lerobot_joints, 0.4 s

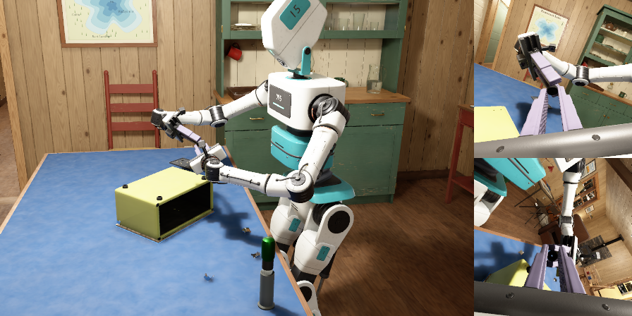R joints 53 33 -43 69 133 -98 47, 445 -85 272, -44 88 -18, 49 41 77, 19. L joints 45 34 -58 91 144 -49 122, 444 -64 258, -8 -100 4, -86 9 50, 20. Torso joints 365. Base. Camera 906 1672 829, -31 -89 -33, -94 33 1
{"right_j1.pos": 53.5, "right_j2.pos": 33.2, "right_j3.pos": -43.0, "right_j4.pos": 69.2, "right_j5.pos": 133.4, "right_j6.pos": -98.0, "right_j7.pos": 46.9, "right_grip.pos": 15, "left_j1.pos": 44.6, "left_j2.pos": 33.6, "left_j3.pos": -58.3, "left_j4.pos": 91.4, "left_j5.pos": 144.2, "left_j6.pos": -48.6, "left_j7.pos": 121.7, "left_grip.pos": 16, "t1.pos": 365.2, "forward.pos": 0.0, "left.pos": 0.0, "turn_left.pos": 0.0}

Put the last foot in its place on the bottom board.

{"right_j1.pos": 53.5, "right_j2.pos": 33.2, "right_j3.pos": -42.9, "right_j4.pos": 69.2, "right_j5.pos": 133.4, "right_j6.pos": -98.0, "right_j7.pos": 46.9, "right_grip.pos": 10, "left_j1.pos": 44.6, "left_j2.pos": 33.6, "left_j3.pos": -58.4, "left_j4.pos": 91.4, "left_j5.pos": 144.2, "left_j6.pos": -48.6, "left_j7.pos": 121.8, "left_grip.pos": 25, "t1.pos": 365.2, "forward.pos": 0.0, "left.pos": 0.0, "turn_left.pos": 0.0}
